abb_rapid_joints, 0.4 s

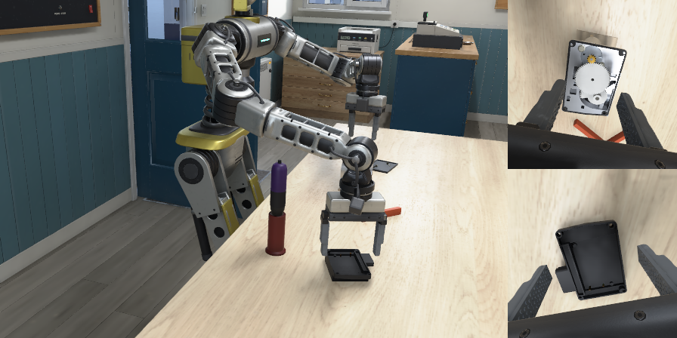R joints 57 57 -66 58 78 -77 -115, 482 -488 827, 0 0 -100, -92 -39 0, 100. L joints 61 27 -67 105 -112 102 151, 409 79 927, 0 -4 -100, 99 -15 0, 60. Torso joints 442. Base. Camera 616 -1488 1338, -31 89 -33, 94 34 3
T_ROB_R: MoveAbsJ [56.8,56.8,-65.8,57.6,77.7,-77.0,-114.5], vmax, fine, tool0;
T_ROB_R: g_MoveTo 100.2;
T_ROB_L: MoveAbsJ [61.2,27.3,-66.7,104.9,-112.0,102.5,150.8], vmax, fine, tool0;
T_ROB_L: g_MoveTo 60.2;
Set_torso [441.6];
Set_base [0.0,0.0,0.0];

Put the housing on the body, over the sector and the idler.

T_ROB_R: MoveAbsJ [53.3,52.6,-65.6,50.5,77.4,-71.4,-117.3], vmax, fine, tool0;
Set_base [-0.1,0.0,0.0];
